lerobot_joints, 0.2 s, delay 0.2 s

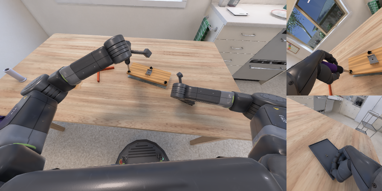R joints 62 49 -86 114 35 -112 166, 425 -308 -2, 31 -4 -95, -11 -99 1, 0, tips 18 39 106, 20 52 108, 6 43 74, -10 40 66, -22 39 59. L joints 76 23 -65 107 22 -94 60, 568 56 223, 33 10 -94, -94 7 -33, 23, tips 15 -26 124, 24 -64 125, 7 -65 125, -11 -42 57, -22 -42 51. Torso joints 247. Base. Head -3 53. Camera 105 -5 562, 54 -4 -84, -6 -100 0
{"right_j1.pos": 61.9, "right_j2.pos": 49.1, "right_j3.pos": -86.0, "right_j4.pos": 113.8, "right_j5.pos": 34.9, "right_j6.pos": -111.6, "right_j7.pos": 165.8, "right_grip.pos": 0, "right_thumb_x.pos": 18.0, "right_thumb_y.pos": 39.4, "right_thumb_z.pos": 105.9, "right_index_x.pos": 19.6, "right_index_y.pos": 52.5, "right_index_z.pos": 107.8, "right_middle_x.pos": 6.5, "right_middle_y.pos": 43.1, "right_middle_z.pos": 74.2, "right_ring_x.pos": -9.8, "right_ring_y.pos": 40.1, "right_ring_z.pos": 65.6, "right_little_x.pos": -21.6, "right_little_y.pos": 38.8, "right_little_z.pos": 59.0, "left_j1.pos": 75.5, "left_j2.pos": 22.9, "left_j3.pos": -65.3, "left_j4.pos": 107.5, "left_j5.pos": 21.9, "left_j6.pos": -94.1, "left_j7.pos": 60.0, "left_grip.pos": 24, "left_thumb_x.pos": 15.0, "left_thumb_y.pos": -26.3, "left_thumb_z.pos": 123.7, "left_index_x.pos": 23.7, "left_index_y.pos": -63.7, "left_index_z.pos": 125.2, "left_middle_x.pos": 6.6, "left_middle_y.pos": -64.8, "left_middle_z.pos": 124.7, "left_ring_x.pos": -10.6, "left_ring_y.pos": -42.4, "left_ring_z.pos": 56.6, "left_little_x.pos": -22.1, "left_little_y.pos": -41.7, "left_little_z.pos": 50.9, "t1.pos": 247.3, "forward.pos": 0.0, "left.pos": 0.0, "turn_left.pos": 0.0, "pan.pos": -3.4, "tilt.pos": 52.8}

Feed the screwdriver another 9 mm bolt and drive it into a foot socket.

{"right_j1.pos": 62.3, "right_j2.pos": 49.4, "right_j3.pos": -85.5, "right_j4.pos": 114.7, "right_j5.pos": 35.5, "right_j6.pos": -112.5, "right_j7.pos": 165.5, "right_grip.pos": 0, "right_thumb_x.pos": 17.8, "right_thumb_y.pos": 41.0, "right_thumb_z.pos": 105.3, "right_index_x.pos": 19.4, "right_index_y.pos": 49.8, "right_index_z.pos": 106.2, "right_middle_x.pos": 6.5, "right_middle_y.pos": 43.1, "right_middle_z.pos": 71.2, "right_ring_x.pos": -9.8, "right_ring_y.pos": 40.1, "right_ring_z.pos": 62.6, "right_little_x.pos": -20.6, "right_little_y.pos": 39.8, "right_little_z.pos": 56.0, "left_j1.pos": 75.6, "left_j2.pos": 22.9, "left_j3.pos": -65.2, "left_j4.pos": 107.7, "left_j5.pos": 22.0, "left_j6.pos": -94.3, "left_j7.pos": 60.0, "left_grip.pos": 9, "left_thumb_x.pos": 16.0, "left_thumb_y.pos": -48.3, "left_thumb_z.pos": 116.7, "left_index_x.pos": 21.7, "left_index_y.pos": -51.4, "left_index_z.pos": 121.1, "left_middle_x.pos": 6.2, "left_middle_y.pos": -54.9, "left_middle_z.pos": 120.7, "left_ring_x.pos": -10.4, "left_ring_y.pos": -42.0, "left_ring_z.pos": 56.0, "left_little_x.pos": -21.8, "left_little_y.pos": -41.7, "left_little_z.pos": 50.8, "t1.pos": 247.2, "forward.pos": 0.0, "left.pos": -0.1, "turn_left.pos": 0.0, "pan.pos": -3.4, "tilt.pos": 52.9}
